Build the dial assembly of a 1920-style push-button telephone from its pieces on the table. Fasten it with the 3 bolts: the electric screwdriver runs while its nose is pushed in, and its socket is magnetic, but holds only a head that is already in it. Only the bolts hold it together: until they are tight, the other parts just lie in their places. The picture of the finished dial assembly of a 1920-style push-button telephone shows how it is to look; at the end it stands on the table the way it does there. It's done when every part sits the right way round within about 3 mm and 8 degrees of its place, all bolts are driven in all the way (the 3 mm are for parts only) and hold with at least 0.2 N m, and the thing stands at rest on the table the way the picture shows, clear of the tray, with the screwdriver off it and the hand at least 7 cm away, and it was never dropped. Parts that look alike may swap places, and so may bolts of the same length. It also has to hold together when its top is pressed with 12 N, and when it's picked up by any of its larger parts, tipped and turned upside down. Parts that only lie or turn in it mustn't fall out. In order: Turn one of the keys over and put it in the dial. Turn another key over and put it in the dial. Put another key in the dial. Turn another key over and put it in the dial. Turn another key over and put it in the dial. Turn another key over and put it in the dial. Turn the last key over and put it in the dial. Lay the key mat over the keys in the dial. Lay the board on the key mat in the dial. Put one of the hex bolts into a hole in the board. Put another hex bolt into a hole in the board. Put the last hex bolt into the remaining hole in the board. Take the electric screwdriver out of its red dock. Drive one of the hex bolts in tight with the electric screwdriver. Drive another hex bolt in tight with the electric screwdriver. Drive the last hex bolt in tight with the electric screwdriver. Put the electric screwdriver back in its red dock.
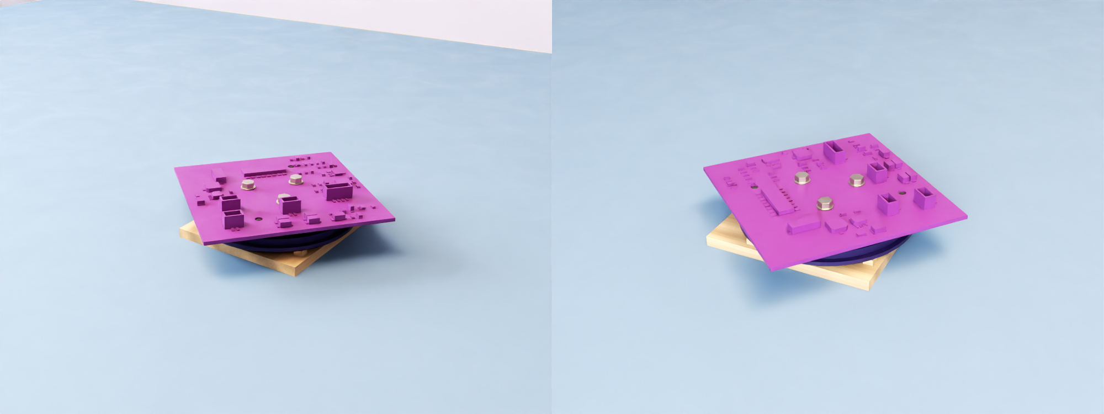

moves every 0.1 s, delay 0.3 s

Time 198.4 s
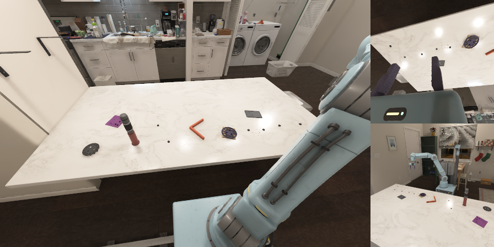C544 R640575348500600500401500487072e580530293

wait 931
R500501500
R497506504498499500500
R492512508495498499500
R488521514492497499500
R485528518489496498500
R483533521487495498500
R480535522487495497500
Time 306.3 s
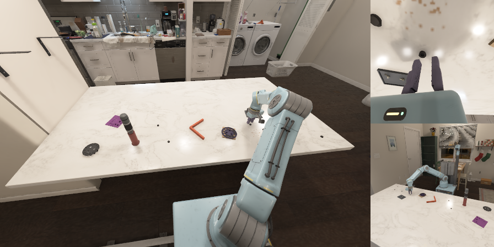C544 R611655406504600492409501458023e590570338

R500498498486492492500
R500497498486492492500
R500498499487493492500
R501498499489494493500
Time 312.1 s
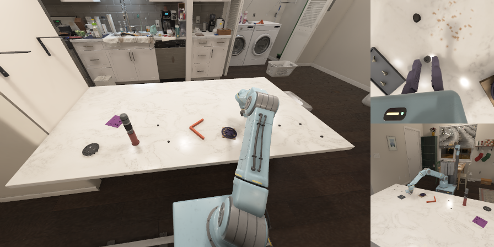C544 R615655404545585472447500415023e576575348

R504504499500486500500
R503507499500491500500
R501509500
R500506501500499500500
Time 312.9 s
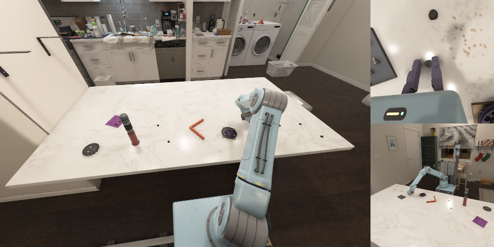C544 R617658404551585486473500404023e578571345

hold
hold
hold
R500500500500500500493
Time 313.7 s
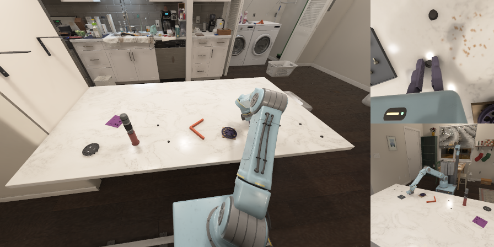C544 R618658404551585486473500404016e578571345

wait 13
R499499500
R499489500
R497478499500501500500
R488475496500507500500
R479479494500512500500
R473487493500515500500
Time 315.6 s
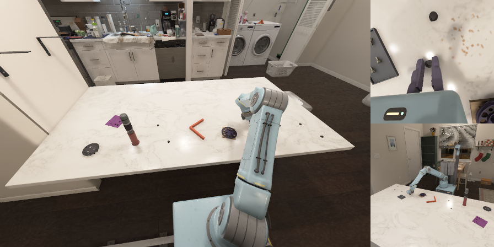C544 R617654404551585486472500404016e577568343

R470495492500518500500
R469500492499518500500e489502505
R469501492499518500500
R469500492500518500500
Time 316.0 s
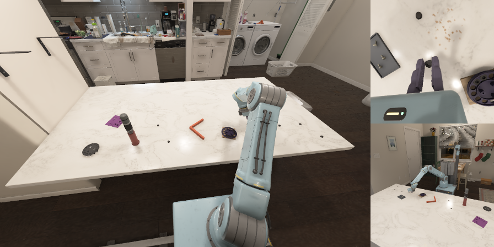C544 R606647401547585475452501412016e571564343

R468500493500518500500
R469500492500517501500
R468501492500518501500
R468500492500518500500
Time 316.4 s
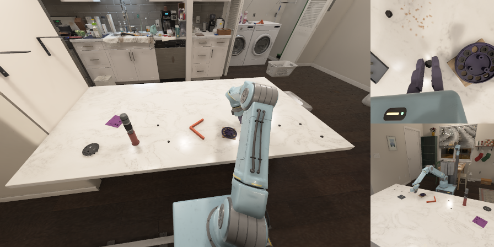C544 R592647397538585463430501429016e566565345

R467500493499518500500
R468501493499517500500
R469503494500517500500
R478507495500512500500
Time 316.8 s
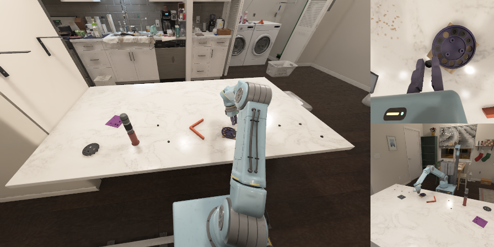C544 R578648394527585454413501450016e561564346

R489512497500506501500
R495511499500503501500
hold
hold
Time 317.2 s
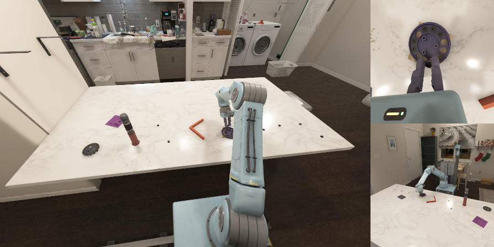C544 R569650391519585450406501466016e559565346

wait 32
R501501500
R501506500
R501509500
R501508500
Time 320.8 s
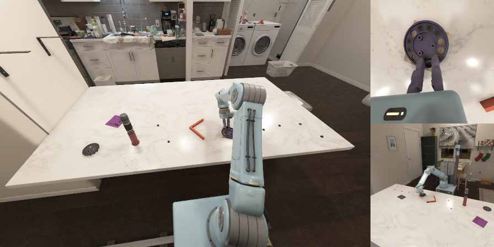C544 R568652391517585450405500468016e559566347

R501505500
R500503500
hold
hold
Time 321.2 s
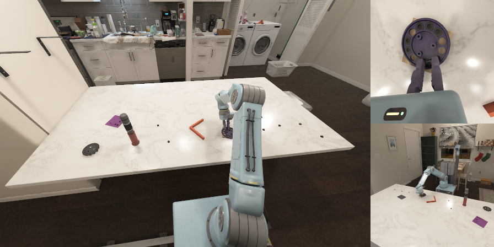C544 R568655391517585450405500468016e559568348

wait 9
R500500500500500500515
R500500500500500500504
hold
R500500500
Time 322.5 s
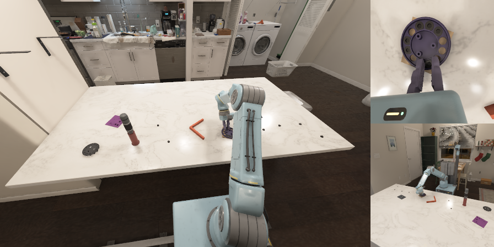C544 R568655391517585450405500468016e559568348

R499499500
R499495499
R498490499
R496486499
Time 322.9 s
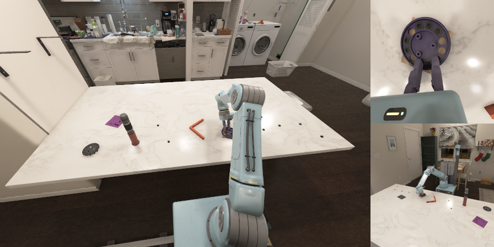C544 R568655391517585450405500468020e559568348

R493484498e500491494
R495489498
hold
hold
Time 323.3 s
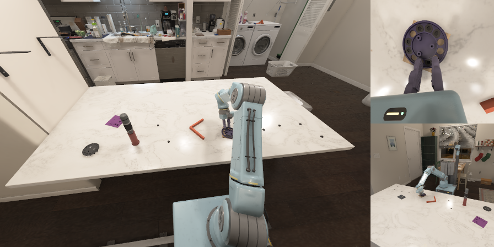C544 R567650391517585450405500468020e559564346

hold
hold
hold
hold
hold
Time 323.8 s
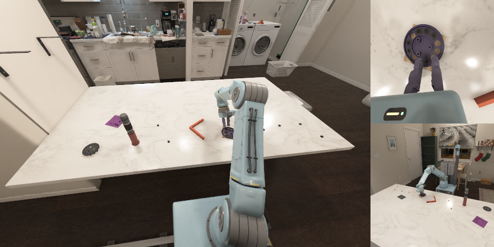C544 R566649390517585450405500468020e559564346

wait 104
R503500500499499500500
R512500500497496500500
R523500500496492499500
R533499500494489497500
R540499500493487496500
R543499501493486496500
R543499501493486496507
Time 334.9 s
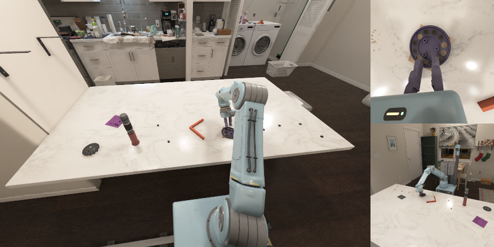C544 R573648391523582448409500460020e560566347

R542498501493485495500
R541497501493485494500
R541497501494486494500
R542499502494486494500
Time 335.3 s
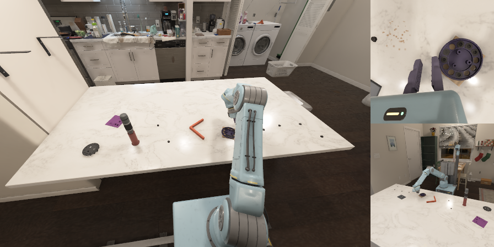C544 R592648391539574446419499441026e563570349

R543499501495485494500
R542499502495485493500
R541499502495486493500e512504499
R534503503496488494500
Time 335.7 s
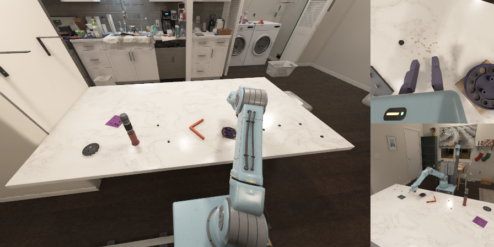C544 R610647392557565449434499425027e565572350

R522510502498492496500
R507514502
R501509501
hold
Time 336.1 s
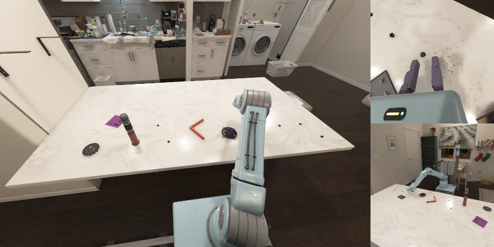C544 R626648393571556458449500414027e570575350

R499500500
hold
hold
hold
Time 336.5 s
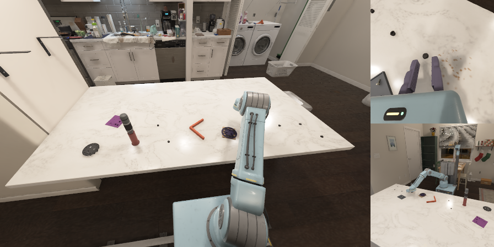C544 R627651393572556459450500413027e570576351

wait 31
R501501500
R508504500
R515509499
R517512498
R515512498
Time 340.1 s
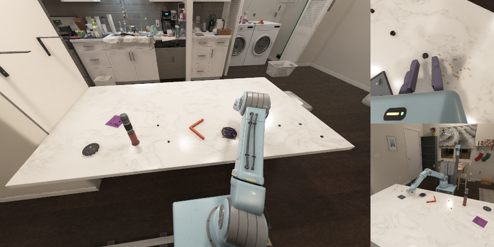C544 R627651393572556459450500413027e570576351

R510512499
R504510500
R501506500
R500502500
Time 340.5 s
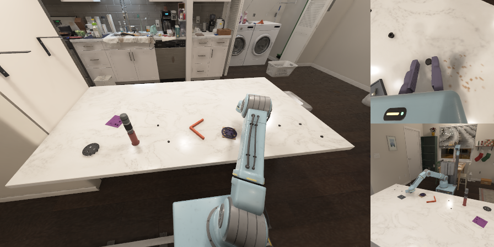C544 R635657393572556458450500413027e574582352

hold
R500500500500500500483
hold
hold
